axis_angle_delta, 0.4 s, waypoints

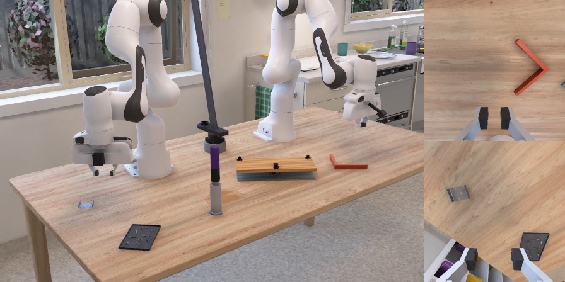R 291 -670 153, 0 1 -100, 67 74 1, 45. L 499 399 160, 0 0 -100, 0 -100 0, 16. Camera 1762 -1279 768, -77 55 -31, 59 81 -2

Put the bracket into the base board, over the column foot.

right position: -9.9 -7.5 -9.6; rotation: -0.03 0.01 -1.00 15.1
left position: 0.0 0.0 0.0
